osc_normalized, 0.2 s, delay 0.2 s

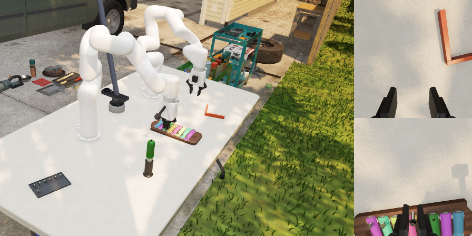R 410 -109 102, 0 -2 -100, -99 13 0, 11. L 390 301 150, 0 0 -100, 100 4 0, 45. Camera 1058 -1475 1010, -35 80 -49, 88 46 12

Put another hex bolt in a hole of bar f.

[0.025, 0.079, -0.062, 0.030, -0.003, 0.066, 0.84, 0.000, 0.000, 0.000, 0.000, 0.000, 0.000, 0.00]
